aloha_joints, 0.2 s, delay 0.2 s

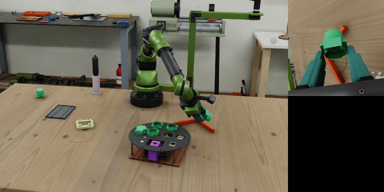R joints -12 49 17 75 -10 103 81, 352 270 866, -61 34 -71, 77 5 -64, 41. Camera 1726 242 1466, -92 -14 -36, -15 99 1
[-0.201, 0.849, 0.298, 1.311, -0.166, 1.805, 1.407, 0.44]

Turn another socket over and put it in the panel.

[-0.231, 0.822, 0.153, 1.241, -0.206, 1.934, 1.711, 0.33]
